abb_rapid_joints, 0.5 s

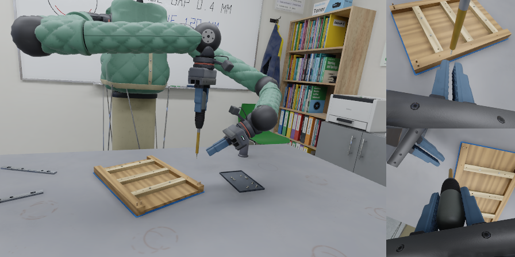R joints 78 16 -82 94 -103 95 31, 756 122 255, 1 0 -100, 71 -71 1, 31. L joints 52 48 -68 91 118 -62 97, 766 166 111, -15 -80 -57, -97 23 -5, 7. Torso joints 757. Camera 1452 -151 362, -91 33 -23, 33 94 7
T_ROB_R: MoveAbsJ [77.6,16.0,-82.4,93.6,-102.7,94.5,31.1], vmax, fine, tool0;
T_ROB_R: g_MoveTo 30.6;
T_ROB_L: MoveAbsJ [51.8,47.6,-67.9,90.7,118.4,-62.1,97.1], vmax, fine, tool0;
T_ROB_L: g_MoveTo 7.2;
Set_torso [757.3];

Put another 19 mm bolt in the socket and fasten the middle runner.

T_ROB_R: MoveAbsJ [75.4,25.9,-82.7,103.8,-103.2,93.6,31.5], vmax, fine, tool0;
T_ROB_R: g_MoveTo 0.2;
T_ROB_L: MoveAbsJ [52.8,46.7,-66.1,88.8,110.7,-72.8,52.1], vmax, fine, tool0;
T_ROB_L: g_MoveTo 8.6;
Set_torso [755.8];
